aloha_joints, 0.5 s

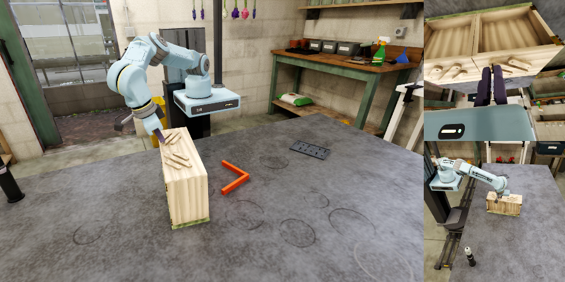R joints 49 69 44 44 -55 102 -142, 633 -346 201, 1 32 -95, -100 3 0, 6. Torso joints 549. Base. Camera 1268 -449 521, -81 35 -48, 41 91 -2
[0.857, 1.204, 0.773, 0.764, -0.966, 1.779, -2.478, 0.08, 0.549, 0.000, 0.000, 0.000]

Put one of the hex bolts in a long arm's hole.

[0.861, 1.205, 0.774, 0.773, -0.964, 1.768, -2.473, 0.07, 0.549, 0.000, 0.000, 0.000]
